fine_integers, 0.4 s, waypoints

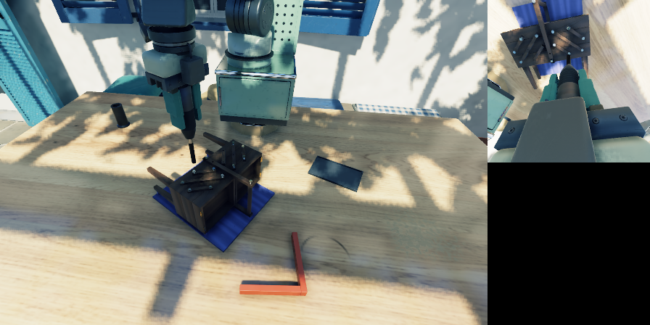R 443 -99 274, 0 0 -100, 87 -49 0, 32. Camera 816 61 502, -74 -9 -66, -14 99 1
44348,-9896,27386,27059,15872,-17,3240

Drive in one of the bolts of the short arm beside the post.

44343,-10148,26554,27059,15873,-17,2241
